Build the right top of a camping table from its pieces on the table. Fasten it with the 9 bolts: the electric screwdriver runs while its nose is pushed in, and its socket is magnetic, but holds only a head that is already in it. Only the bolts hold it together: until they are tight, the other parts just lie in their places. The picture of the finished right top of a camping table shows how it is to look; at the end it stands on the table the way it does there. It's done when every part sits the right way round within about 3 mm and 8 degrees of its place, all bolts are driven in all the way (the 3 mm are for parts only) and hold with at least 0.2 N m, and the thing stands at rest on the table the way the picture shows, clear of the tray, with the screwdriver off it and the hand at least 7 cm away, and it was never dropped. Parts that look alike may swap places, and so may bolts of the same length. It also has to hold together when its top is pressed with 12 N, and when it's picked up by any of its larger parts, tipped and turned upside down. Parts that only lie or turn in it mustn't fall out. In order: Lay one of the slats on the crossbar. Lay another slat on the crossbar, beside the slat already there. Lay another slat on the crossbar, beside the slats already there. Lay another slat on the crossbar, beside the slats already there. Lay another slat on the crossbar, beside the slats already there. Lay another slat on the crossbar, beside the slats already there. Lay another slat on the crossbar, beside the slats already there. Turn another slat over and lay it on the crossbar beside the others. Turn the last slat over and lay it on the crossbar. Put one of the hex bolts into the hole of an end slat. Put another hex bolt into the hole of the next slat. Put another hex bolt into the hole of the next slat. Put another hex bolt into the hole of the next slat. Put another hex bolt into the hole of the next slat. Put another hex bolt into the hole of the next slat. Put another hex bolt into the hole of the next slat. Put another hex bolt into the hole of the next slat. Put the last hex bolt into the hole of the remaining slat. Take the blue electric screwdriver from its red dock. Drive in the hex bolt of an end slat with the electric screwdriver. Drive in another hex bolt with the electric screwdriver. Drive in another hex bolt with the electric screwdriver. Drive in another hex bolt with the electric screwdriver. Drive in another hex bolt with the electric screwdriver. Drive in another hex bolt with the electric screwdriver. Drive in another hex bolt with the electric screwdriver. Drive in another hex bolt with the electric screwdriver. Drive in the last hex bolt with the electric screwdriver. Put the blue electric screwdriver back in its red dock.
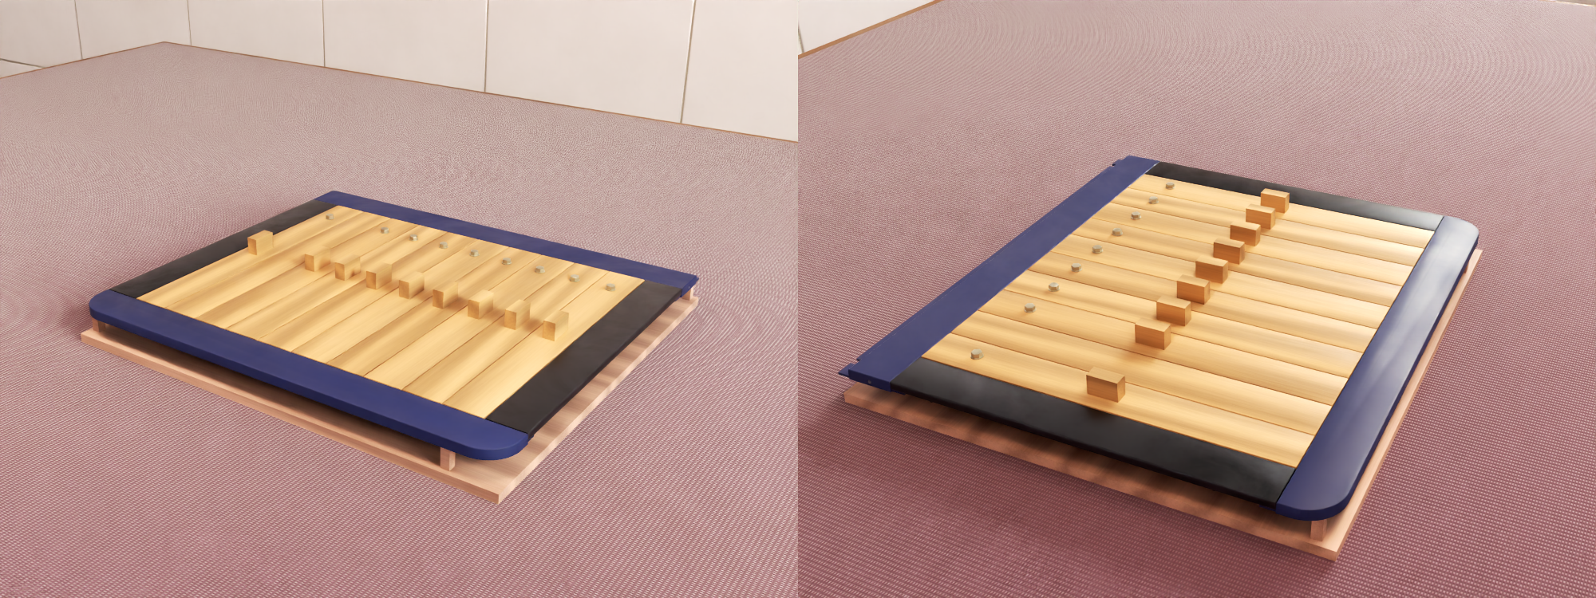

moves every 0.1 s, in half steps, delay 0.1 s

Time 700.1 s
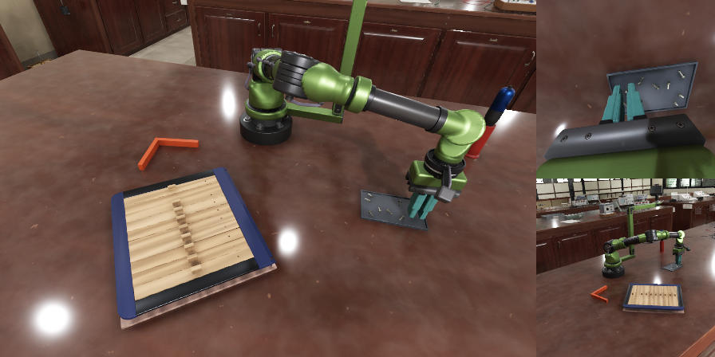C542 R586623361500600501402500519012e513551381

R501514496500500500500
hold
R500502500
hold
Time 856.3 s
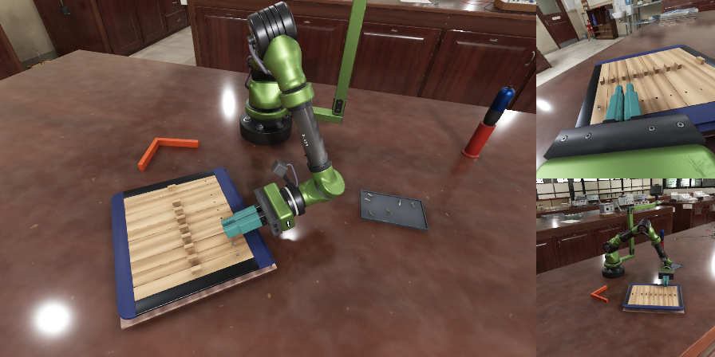C542 R479614342409524466465499594006e502534387

hold
hold
hold
hold
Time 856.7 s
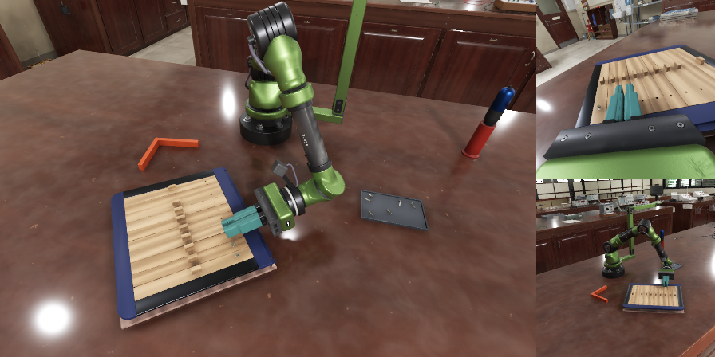C542 R479614342409524466465499594006e502534387

hold
hold
hold
hold
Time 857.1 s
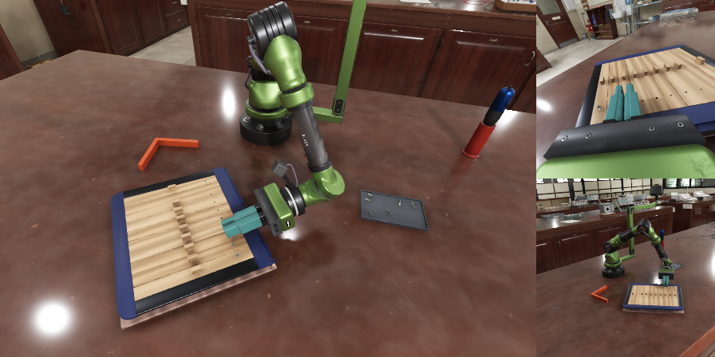C542 R479614342409524466465499594006e502534387

hold
hold
hold
hold
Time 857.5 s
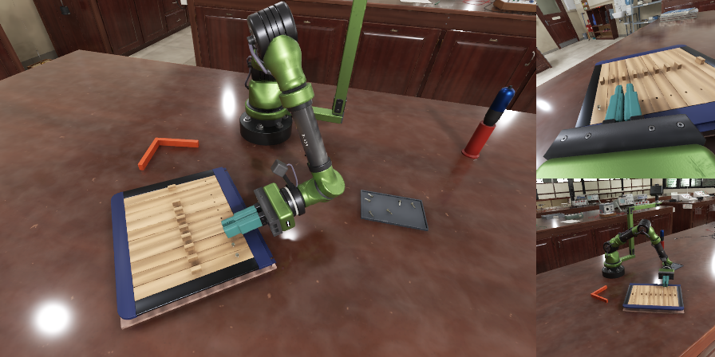C542 R479614342409524466465499594006e502534387

hold
hold
hold
hold
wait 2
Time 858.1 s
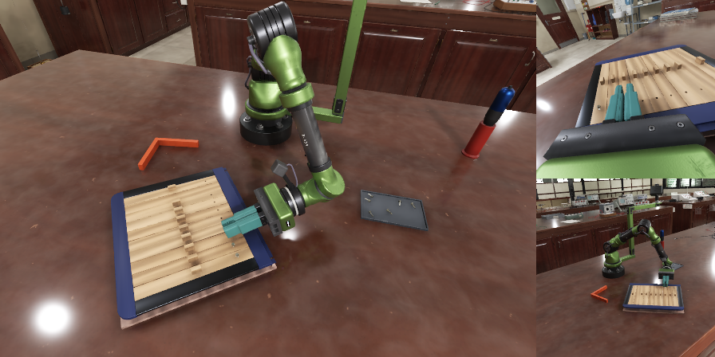C542 R479614342409524466465499594006e502534387

hold
hold
hold
hold
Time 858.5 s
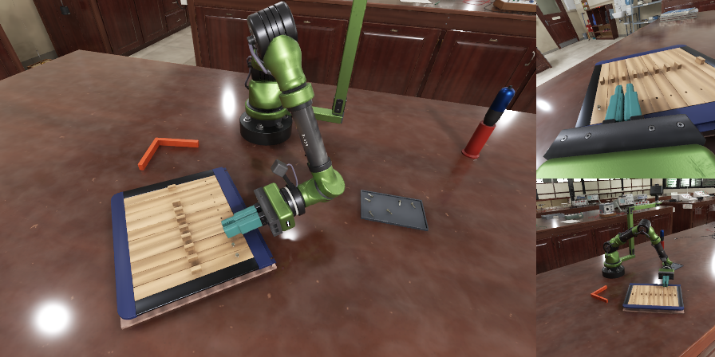C542 R479614342409524466465499594006e502534387

hold
hold
hold
hold
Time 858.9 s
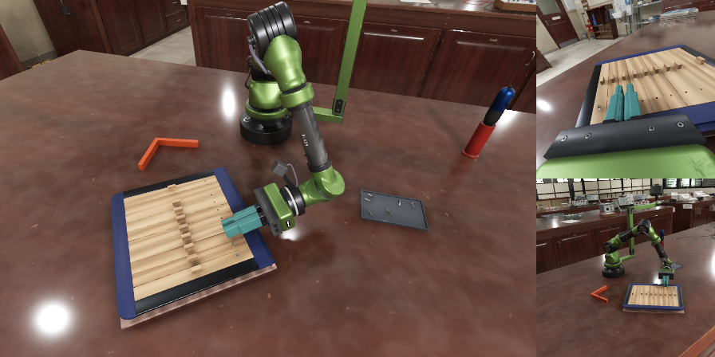C542 R479614342409524466465499594006e502534387

hold
hold
hold
hold
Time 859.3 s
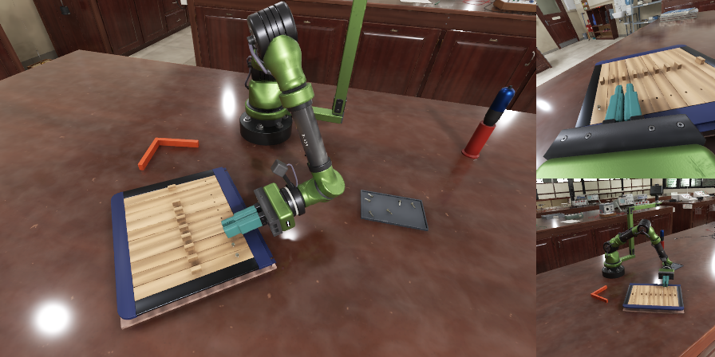C542 R479614342409524466465499594006e502534387

hold
hold
hold
hold
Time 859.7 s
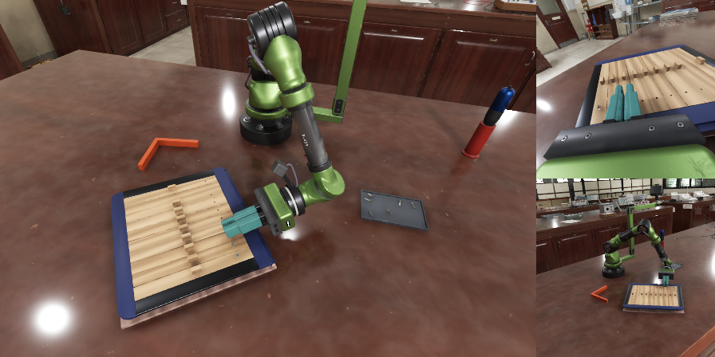C542 R479614342409524466465499594006e502534387

hold
hold
hold
hold
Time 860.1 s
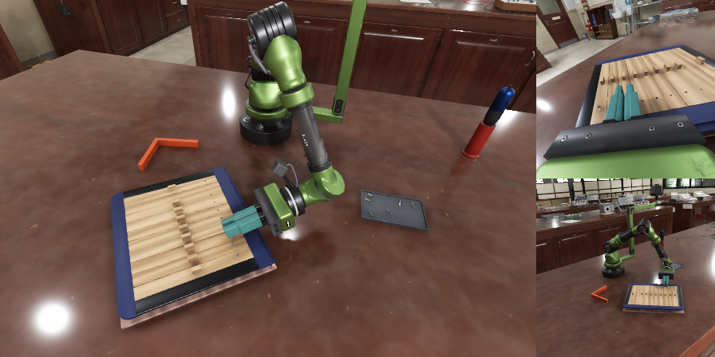C542 R479614342409524466465499594006e502534387

hold
hold
hold
R502498501
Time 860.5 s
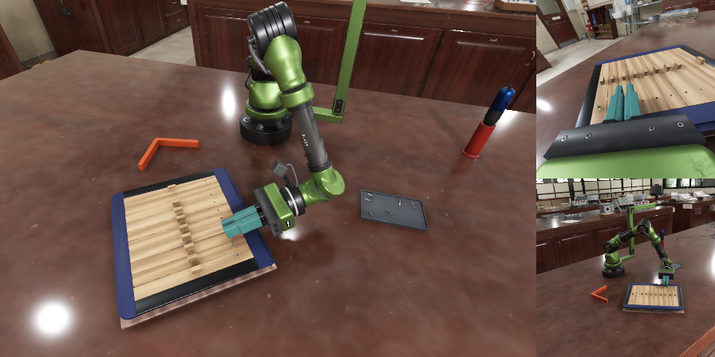C542 R479614342409524466465499594006e502534387

R502496501
R500494500498500499500
hold
hold
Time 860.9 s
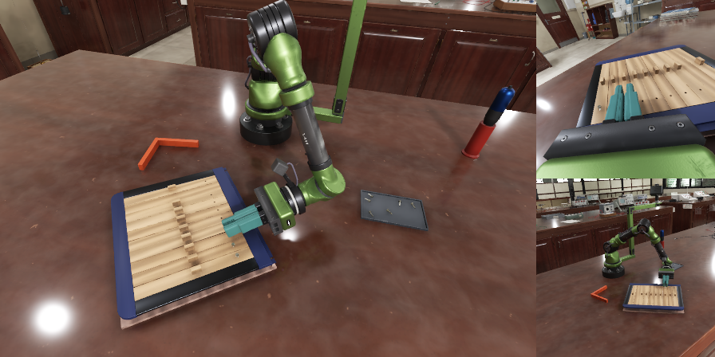C542 R480614342409524466465500594006e502534388

R500502500
hold
R500504500
R500504500
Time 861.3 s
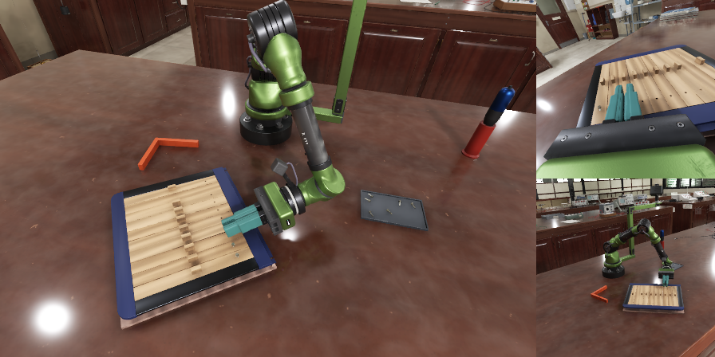C542 R479614342409524466465500594006e502534388

R503504499
R503504499
R500504500
hold
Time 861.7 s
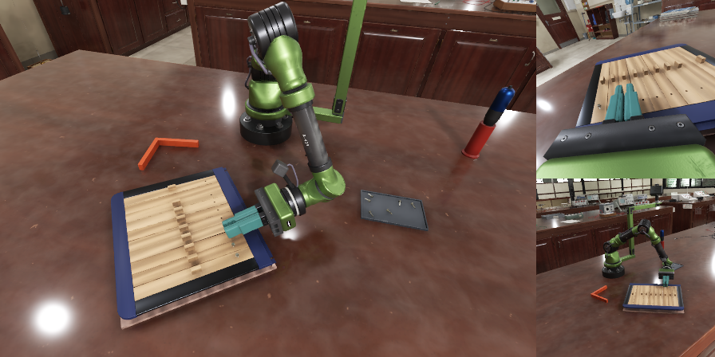C542 R480615342409524466465500594006e502534387

hold
hold
hold
hold
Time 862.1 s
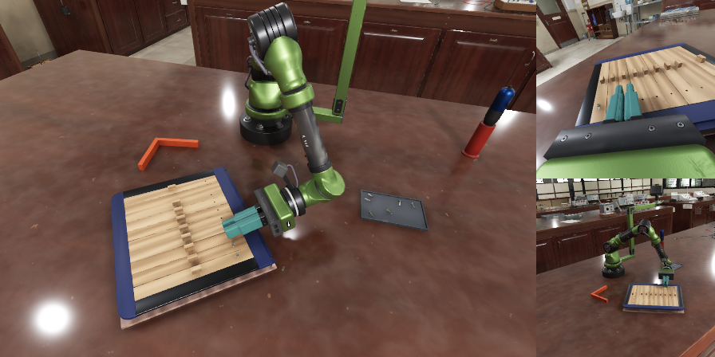C542 R480615342409524466465500594006e502535387

hold
hold
hold
hold
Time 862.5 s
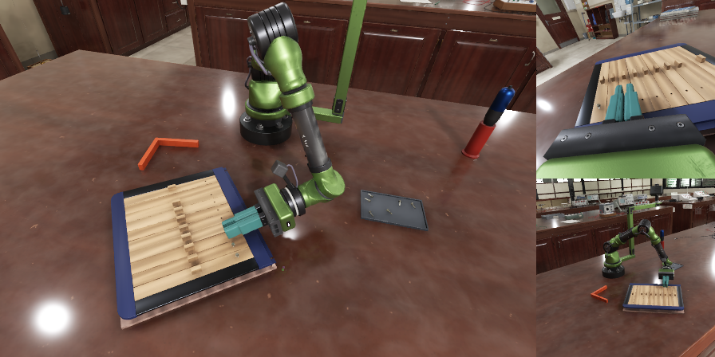C542 R480615342409524466465500594006e502535387

hold
hold
hold
hold
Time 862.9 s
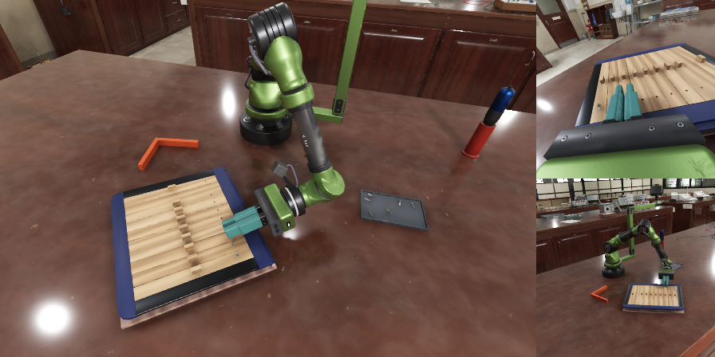C542 R480615342409524466465500594006e502535387

hold
hold
hold
hold
hold
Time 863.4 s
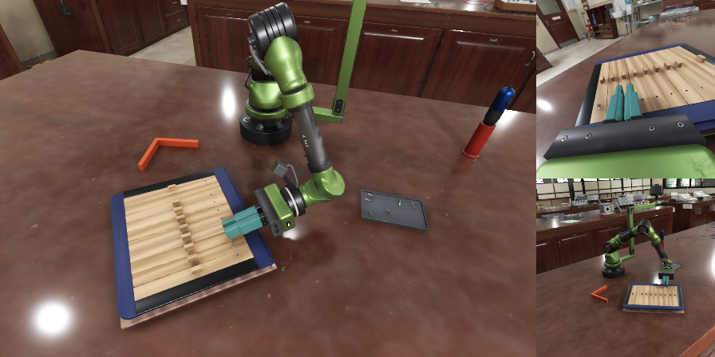C542 R480615342409524466465500594006e502535387

hold
hold
hold
hold
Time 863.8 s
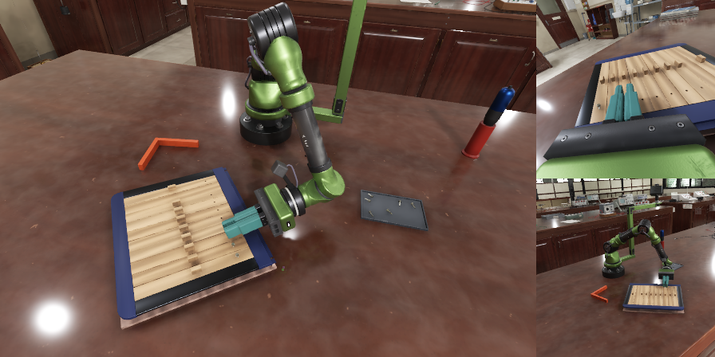C542 R480615342409524466465500594006e502535387

hold
hold
hold
hold
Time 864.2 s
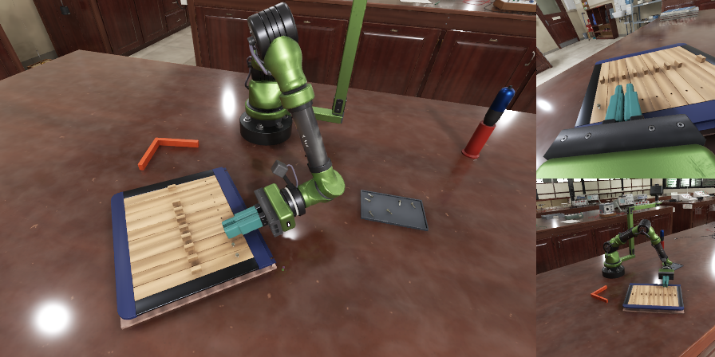C542 R480615342409524466465500594006e502535387

hold
hold
hold
hold
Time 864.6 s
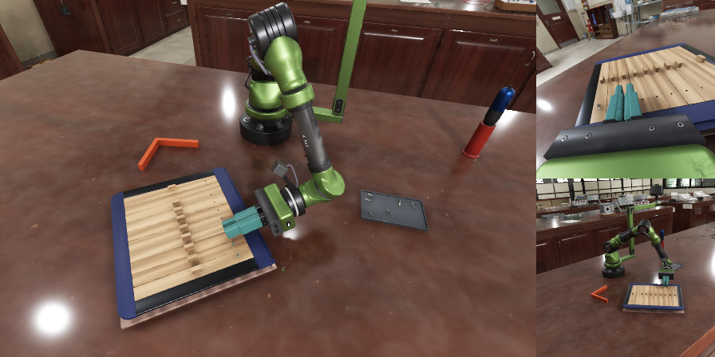C542 R480615342409524466465500594006e502535387

hold
hold
hold
hold
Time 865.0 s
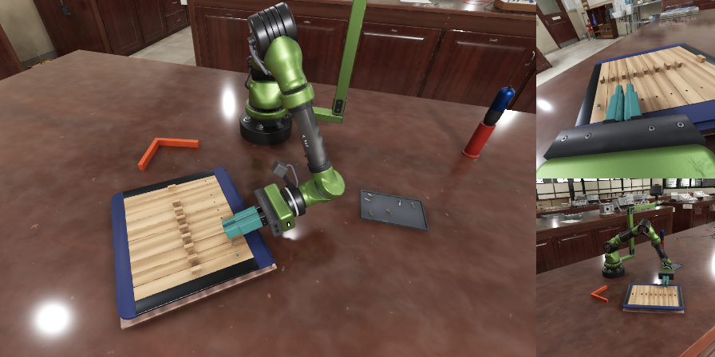C542 R480615342409524466465500594006e502535387

hold
hold
hold
hold
hold
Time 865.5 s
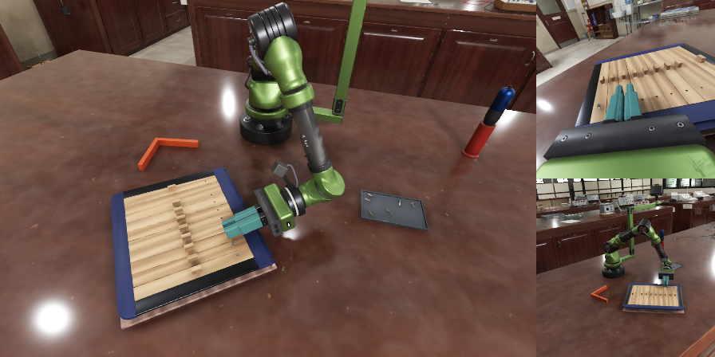C542 R480615342409524466465500594006e502535387

hold
hold
hold
hold
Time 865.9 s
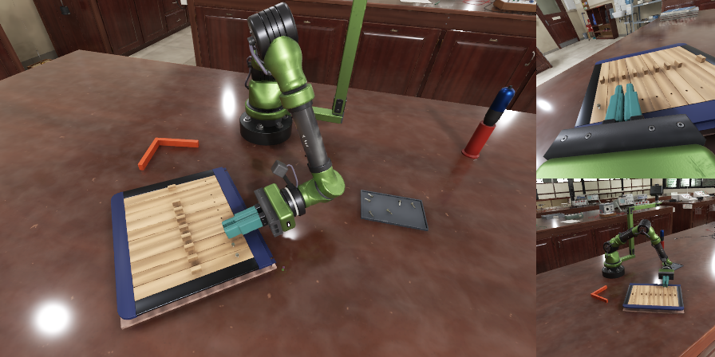C542 R480615342409524466465500594006e502535387

hold
hold
hold
hold
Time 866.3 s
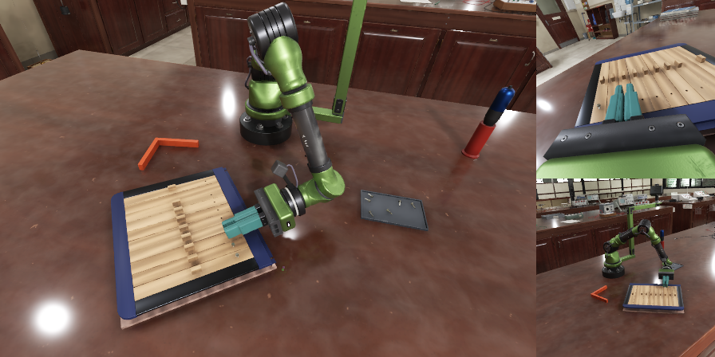C542 R480615342409524466465500594006e502535387

hold
hold
hold
hold
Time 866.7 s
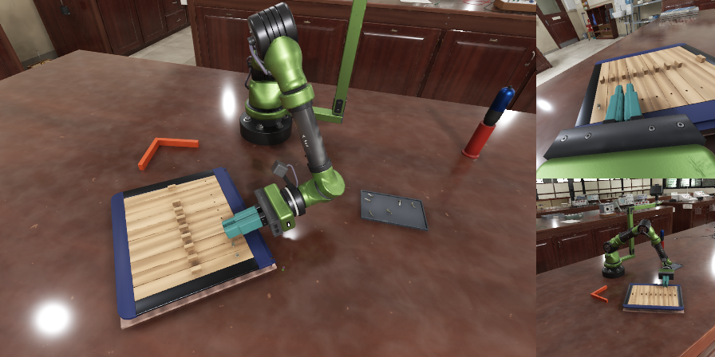C542 R480615342409524466465500594006e502535387

hold
hold
hold
hold
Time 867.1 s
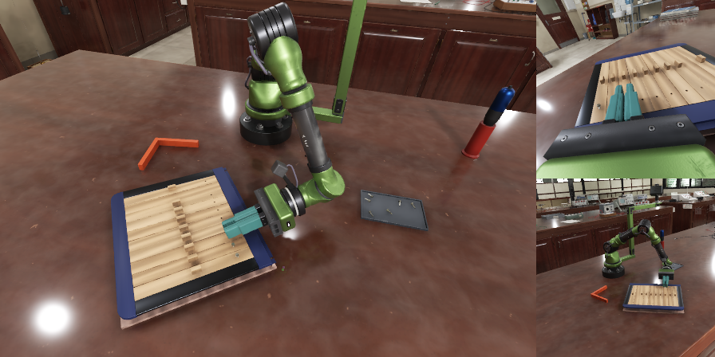C542 R480615342409524466465500594006e502535387

hold
hold
hold
hold
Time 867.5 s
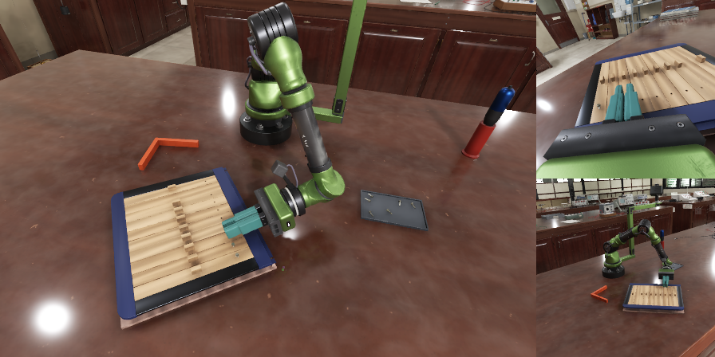C542 R480615342409524466465500594006e502535387

hold
hold
hold
hold
hold
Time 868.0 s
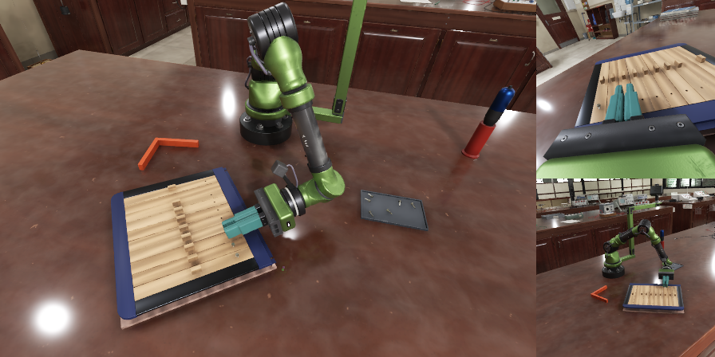C542 R480615342409524466465500594006e502535387

hold
hold
hold
hold
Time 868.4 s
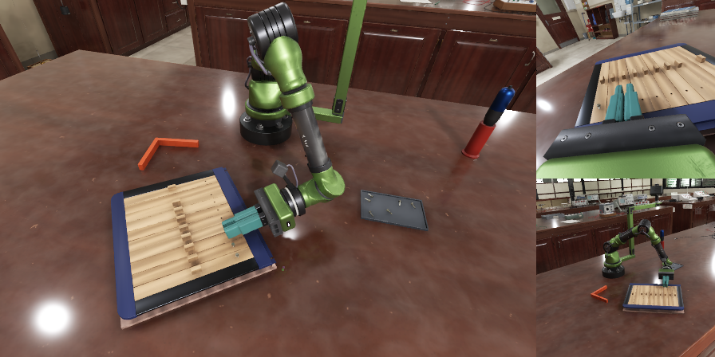C542 R480615342409524466465500594006e502535387

hold
hold
hold
hold
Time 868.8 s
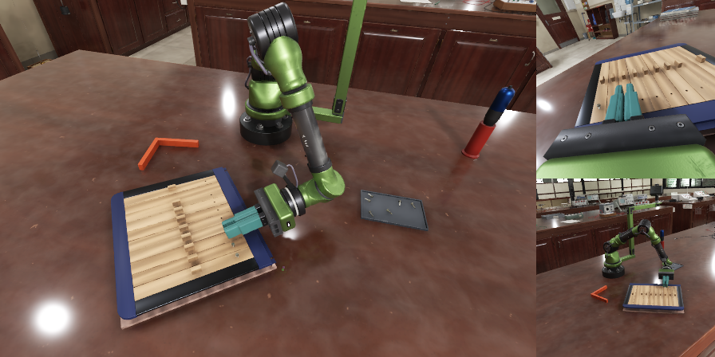C542 R480615342409524466465500594006e502535387

hold
hold
hold
hold
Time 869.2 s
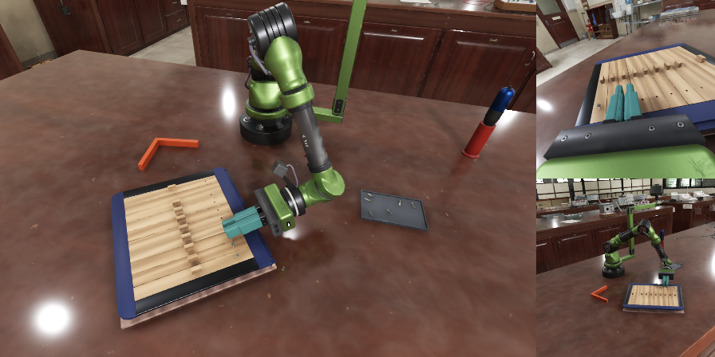C542 R480615342409524466465500594006e502535387

hold
hold
hold
hold
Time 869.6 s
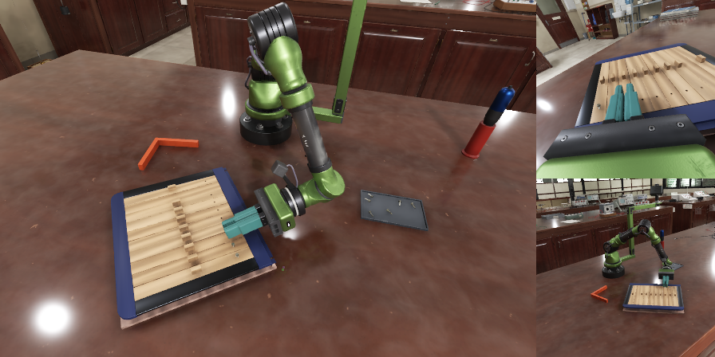C542 R480615342409524466465500594006e502535387

hold
hold
hold
hold
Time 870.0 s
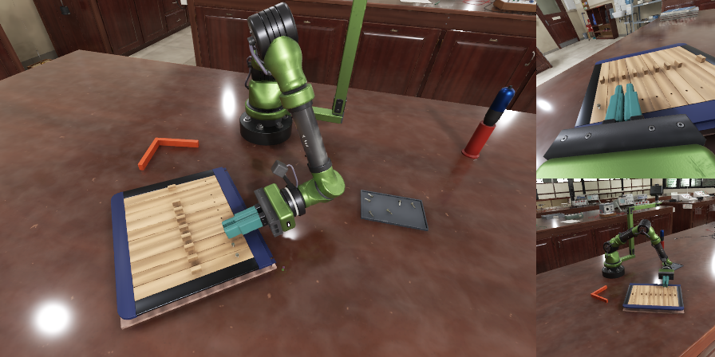C542 R480615342409524466465500594006e502535387

hold
hold
hold
hold
hold
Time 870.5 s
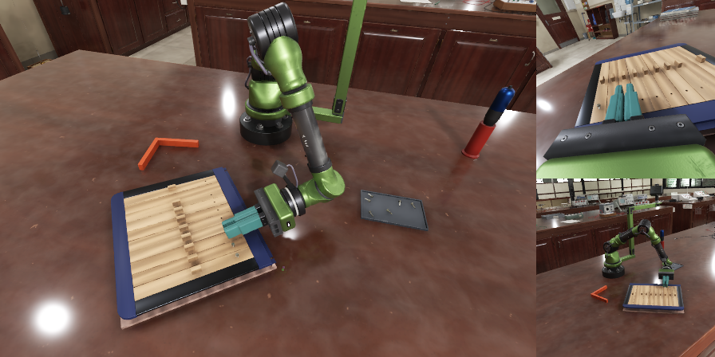C542 R480615342409524466465500594006e502535387

hold
hold
hold
hold
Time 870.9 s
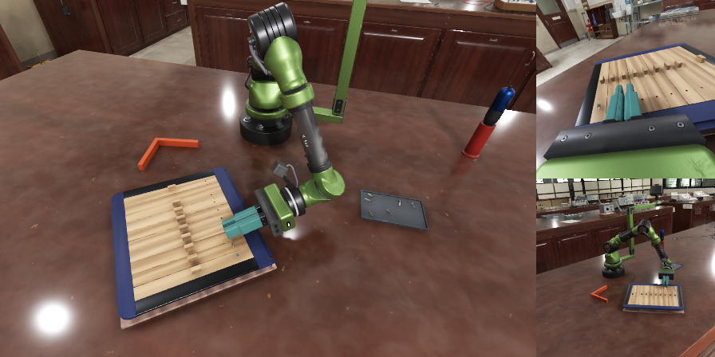C542 R480615342409524466465500594006e502535387

hold
hold
hold
hold
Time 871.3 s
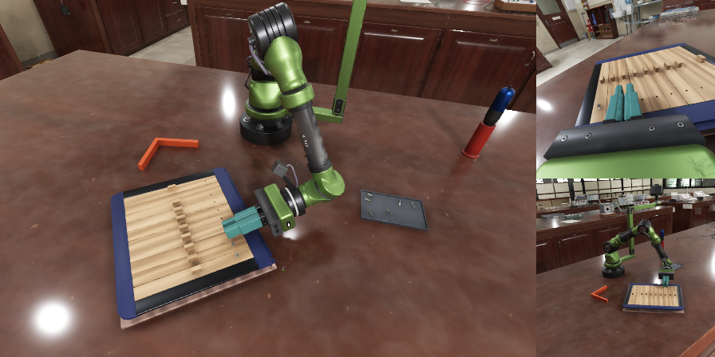C542 R480615342409524466465500594006e502535387

hold
hold
hold
hold
hold
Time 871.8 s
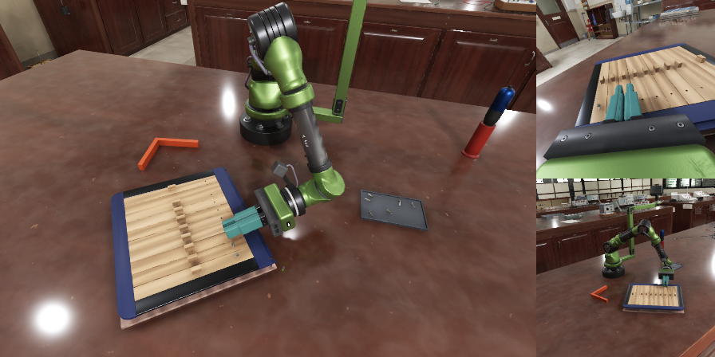C542 R480615342409524466465500594006e502535387

hold
hold
hold
hold
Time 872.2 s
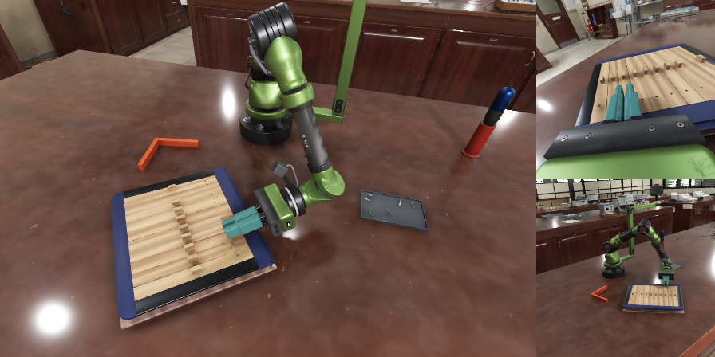C542 R480615342409524466465500594006e502535387

hold
hold
hold
hold
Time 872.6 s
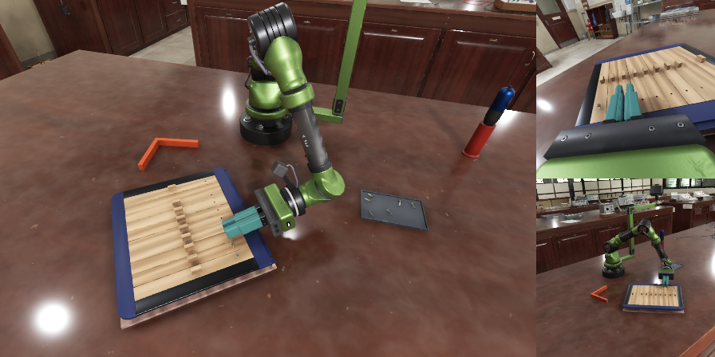C542 R480615342409524466465500594006e502535387

hold
hold
hold
hold
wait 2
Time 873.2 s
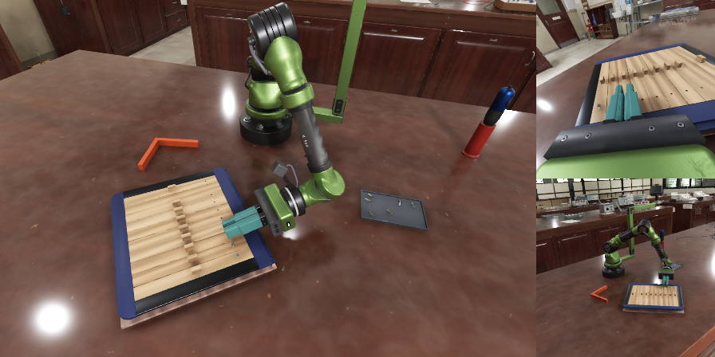C542 R480615342409524466465500594006e502535387

hold
hold
hold
hold
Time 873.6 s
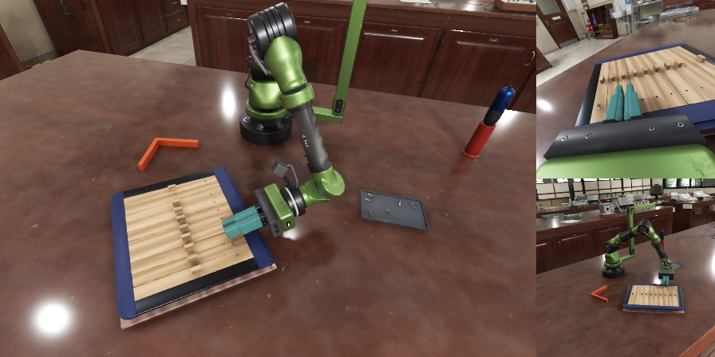C542 R480615342409524466465500594006e502535387

hold
hold
hold
hold
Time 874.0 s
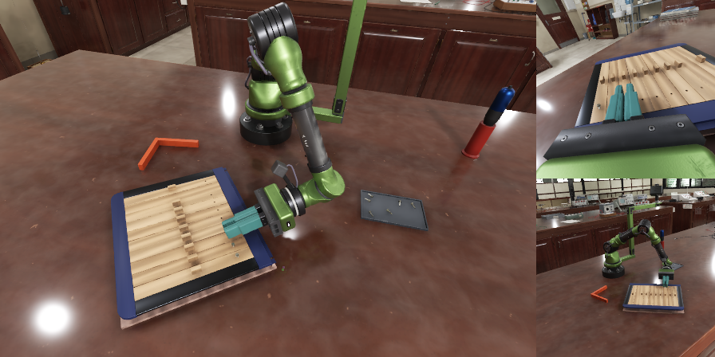C542 R480615342409524466465500594006e502535387

hold
hold
hold
hold
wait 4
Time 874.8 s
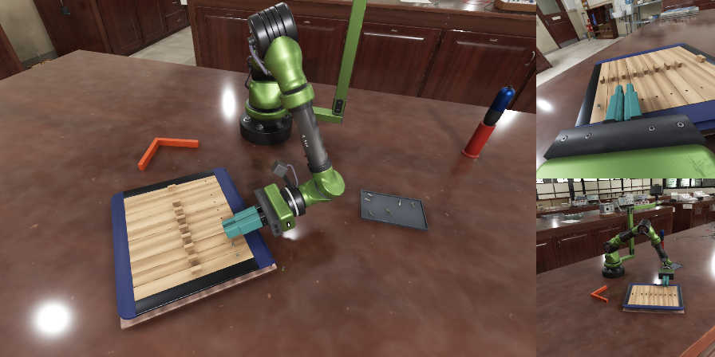C542 R480615342409524466465500594006e502535387

hold
hold
hold
hold
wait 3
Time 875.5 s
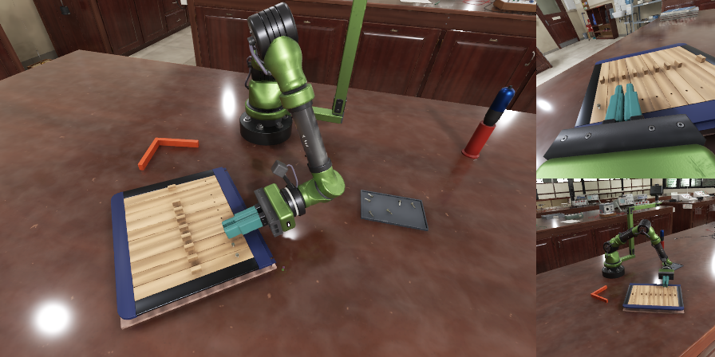C542 R480615342409524466465500594006e502535387

hold
hold
hold
hold
hold
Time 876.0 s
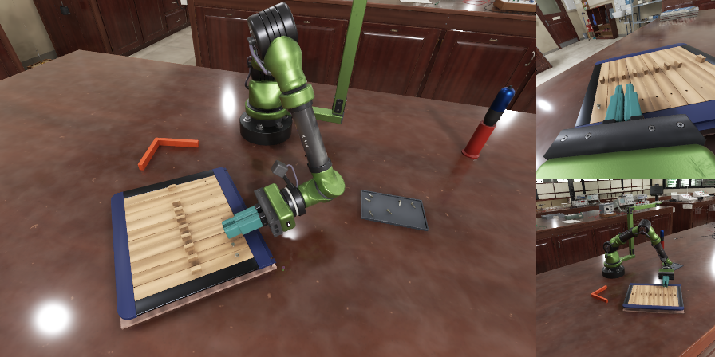C542 R480615342409524466465500594006e502535387

hold
hold
hold
hold
hold
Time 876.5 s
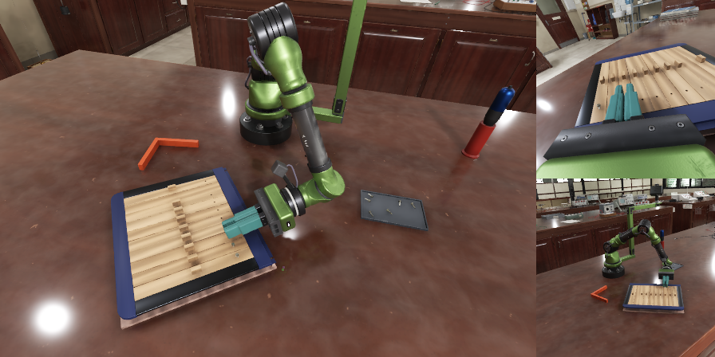C542 R480615342409524466465500594006e502535387

hold
hold
hold
hold
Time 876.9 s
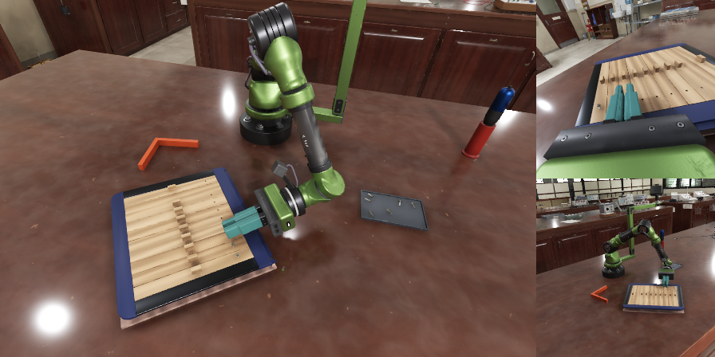C542 R480615342409524466465500594006e502535387

hold
hold
hold
hold
hold
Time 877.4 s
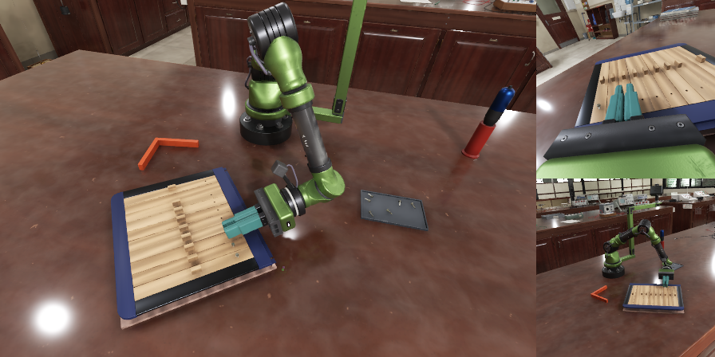C542 R480615342409524466465500594006e502535387

hold
hold
hold
hold
hold
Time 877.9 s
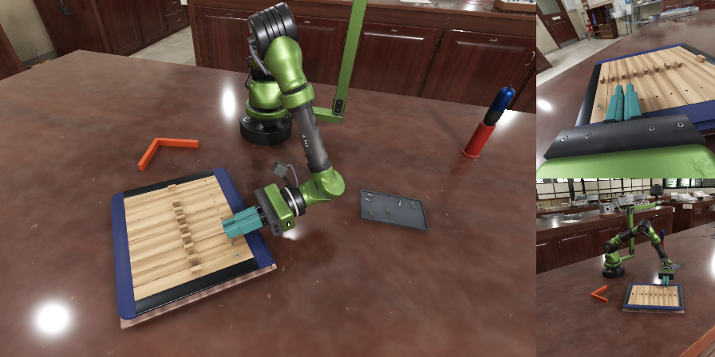C542 R480615342409524466465500594006e502535387

hold
hold
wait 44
R500500500500500500514
R500500500500500500505
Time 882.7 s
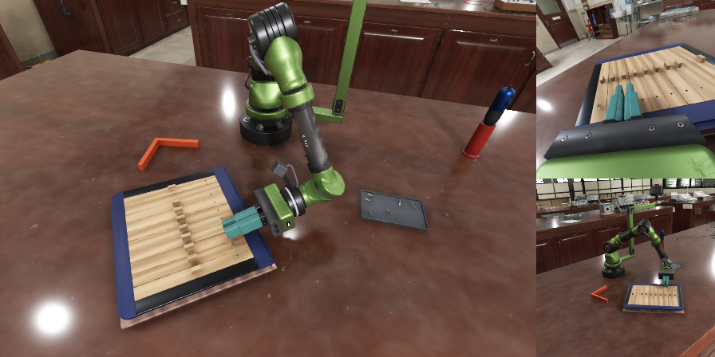C542 R480615342409524466465500594006e502535387

hold
hold
R500498500
R500494500
